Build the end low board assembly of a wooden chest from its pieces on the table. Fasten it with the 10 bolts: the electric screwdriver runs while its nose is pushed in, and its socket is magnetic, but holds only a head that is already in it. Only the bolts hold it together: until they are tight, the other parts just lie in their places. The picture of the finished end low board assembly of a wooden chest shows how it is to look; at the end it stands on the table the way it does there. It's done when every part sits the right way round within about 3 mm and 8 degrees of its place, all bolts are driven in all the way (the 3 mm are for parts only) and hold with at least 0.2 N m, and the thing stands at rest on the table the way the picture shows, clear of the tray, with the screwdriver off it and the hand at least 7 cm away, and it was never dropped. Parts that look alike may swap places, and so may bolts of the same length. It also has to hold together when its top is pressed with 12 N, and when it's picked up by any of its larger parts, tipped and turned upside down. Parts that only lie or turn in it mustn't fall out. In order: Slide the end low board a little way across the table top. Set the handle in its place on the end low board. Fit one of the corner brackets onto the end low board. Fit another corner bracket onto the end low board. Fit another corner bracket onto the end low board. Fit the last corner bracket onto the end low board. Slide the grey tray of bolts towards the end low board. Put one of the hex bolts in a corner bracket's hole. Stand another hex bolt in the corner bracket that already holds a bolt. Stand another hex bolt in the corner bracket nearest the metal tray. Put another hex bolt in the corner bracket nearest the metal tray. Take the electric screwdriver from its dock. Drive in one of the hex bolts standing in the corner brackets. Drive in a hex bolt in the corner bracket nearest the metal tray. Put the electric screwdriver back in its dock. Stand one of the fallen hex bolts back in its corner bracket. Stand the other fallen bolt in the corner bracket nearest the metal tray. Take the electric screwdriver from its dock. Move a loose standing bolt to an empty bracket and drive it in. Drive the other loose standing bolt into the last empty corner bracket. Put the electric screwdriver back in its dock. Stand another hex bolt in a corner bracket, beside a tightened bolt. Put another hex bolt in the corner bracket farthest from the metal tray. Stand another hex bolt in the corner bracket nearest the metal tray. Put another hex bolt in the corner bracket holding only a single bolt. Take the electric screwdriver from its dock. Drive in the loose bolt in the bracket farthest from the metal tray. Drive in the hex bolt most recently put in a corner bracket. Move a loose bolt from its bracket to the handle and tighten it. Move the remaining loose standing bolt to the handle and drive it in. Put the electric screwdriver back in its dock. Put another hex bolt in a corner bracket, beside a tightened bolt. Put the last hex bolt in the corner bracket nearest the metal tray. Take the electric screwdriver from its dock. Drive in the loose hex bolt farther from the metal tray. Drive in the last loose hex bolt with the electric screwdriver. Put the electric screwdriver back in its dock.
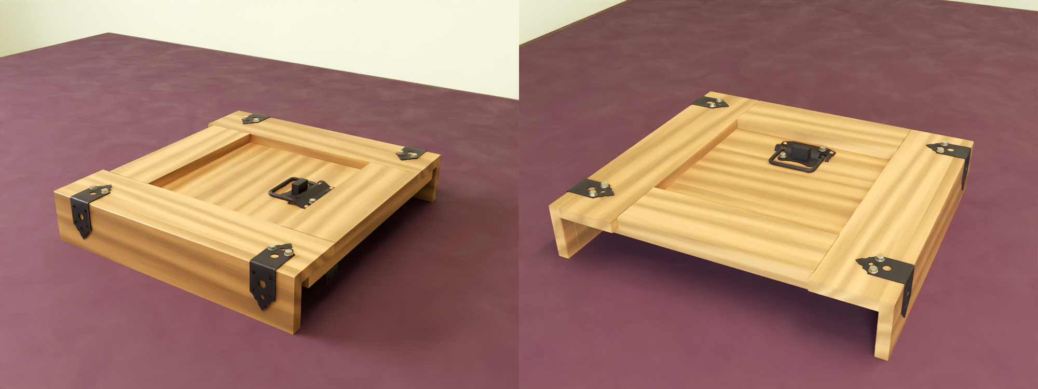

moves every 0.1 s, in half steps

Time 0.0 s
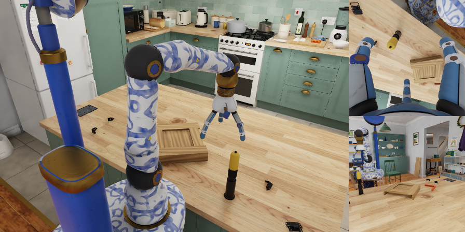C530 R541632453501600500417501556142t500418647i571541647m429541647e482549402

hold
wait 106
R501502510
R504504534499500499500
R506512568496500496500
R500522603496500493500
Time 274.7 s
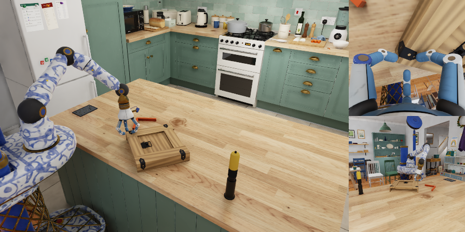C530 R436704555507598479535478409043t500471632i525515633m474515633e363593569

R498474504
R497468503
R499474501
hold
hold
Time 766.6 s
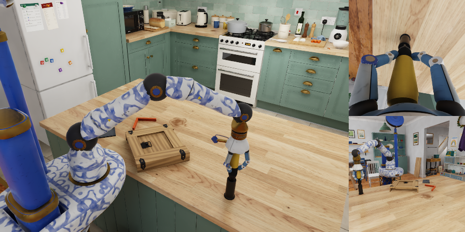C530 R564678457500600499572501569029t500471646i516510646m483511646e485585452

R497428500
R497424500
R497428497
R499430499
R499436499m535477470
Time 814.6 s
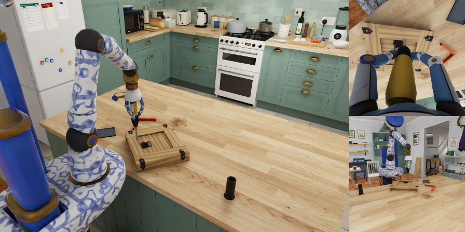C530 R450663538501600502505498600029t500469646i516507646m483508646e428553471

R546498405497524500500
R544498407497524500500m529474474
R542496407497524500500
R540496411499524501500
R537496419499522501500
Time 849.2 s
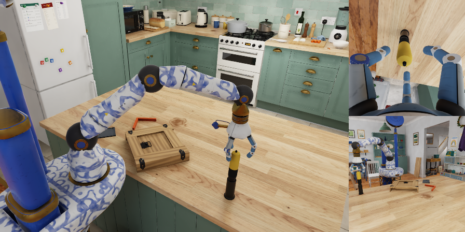C530 R565659458503600499572499570080t500452646i541524646m459524646e481581459

R500426500
R500434500
R500448500
R500470500
hold
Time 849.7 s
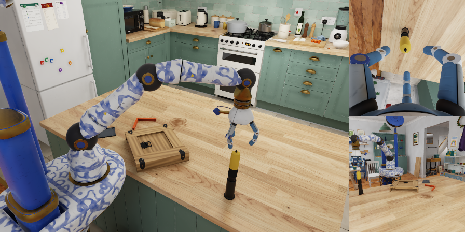C530 R565646458503600499572499570080t500452646i541524646m459524646e480579457

hold
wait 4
R500498500
B500503500
B500511500
B500524500
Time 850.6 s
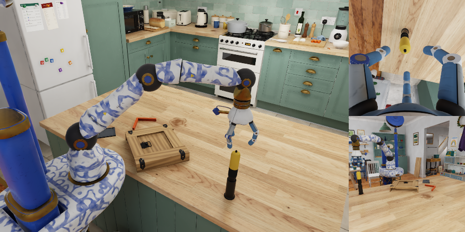C530 R564646458502600499572499570080t500452646i541524646m459524646e478579458

R497498503 B500536500
B500544500
B500548500
B500548500
B500544501
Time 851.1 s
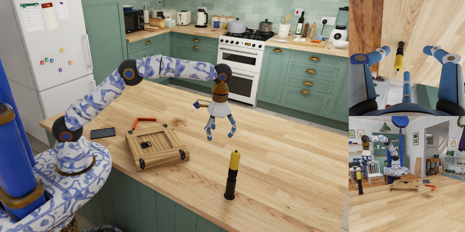C530 R545646472502600499572499570080t500452646i541524646m459524646e460580472

B500536501
B500523500
B500511500
hold
hold
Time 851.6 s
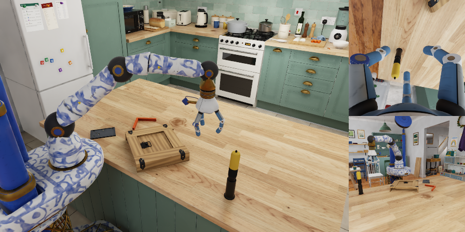C530 R536646479502600499571499570080t500452646i541524646m459524646e451579478

hold
hold
hold
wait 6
Rt500496501i504503501m496502501
Rt500485503i513508503m487508503
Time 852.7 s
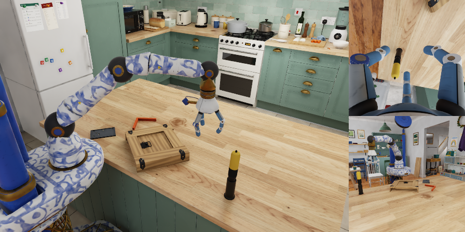C530 R536646479502600499571499570081t500451647i542524646m458524647e451580478

Rt500477502i522513502m477513502
Rt500473499i525514499m475515499
Rt500482498
Rt500488498i509506498
Rt500494499
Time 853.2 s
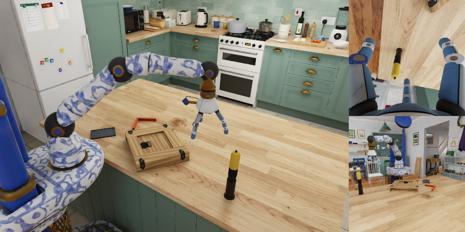C530 R536646479502600499571499570142t500419647i570541647m430541647e451580478

Rt500497499
Rt500500499
Rt500501500
hold
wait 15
R497500503t500502500i498498500m502499500
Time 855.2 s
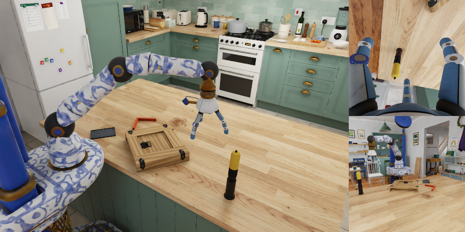C530 R536646479502600499571499570142t500418647i571541647m430541647e451580478

R478506515500496500500t500506502i492495503m507496503
R456514530500490500500t500515504i481489505m519489505
R436520543500486500500t500526505i467481505m534480505
R423526552499484501500t500528503i464479502m537479502
R417528558499484501500t500527500i465480496m535480496
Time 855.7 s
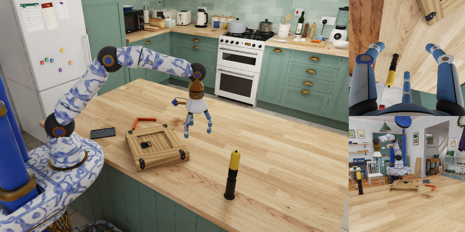C530 R526650486503600499566499575098t500438651i547527652m453527652e440569482

R417528561500484503500t500519497i477486493m523487493
R416528559500482503500t500484495i523513495m477513495
R416530559500482503500t500483496i529516498m471517498
R416528559500484500500t500480497i531518499m469518499
R416528559500484500500t500502498i506504498m493504498
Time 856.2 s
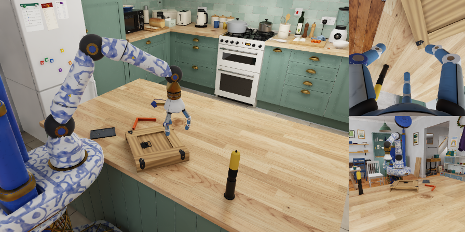C530 R501659504503600499552499585098t500440647i548528648m452528648e425560485

R414530560500482503500t500500499i503502499m497502499
R419530559500482503500t500505500i499500499m501499499
R420530558500484503500t500504500i499499500m501499500
R420528555500484503500t500511500i490494500m510494500
R420528558500482503500t500520498i476486497m524486497
